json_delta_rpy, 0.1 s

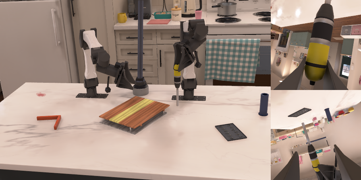R 369 32 961, -5 93 -35, -99 -1 12, 59. L 413 269 1068, 58 -65 -50, 74 67 -2, 32. Camera 2036 417 1634, -90 -20 -38, -19 98 -6

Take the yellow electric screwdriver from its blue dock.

{"right": {"position": {"x": -2.8, "y": 7.5, "z": 5.1}, "rotation": {"roll": 1.6, "pitch": -0.8, "yaw": 1.9}}, "left": {"position": {"x": -9.7, "y": -22.0, "z": -2.0}, "rotation": {"roll": 0.0, "pitch": 0.0, "yaw": -3.6}, "grip": 0.37}}
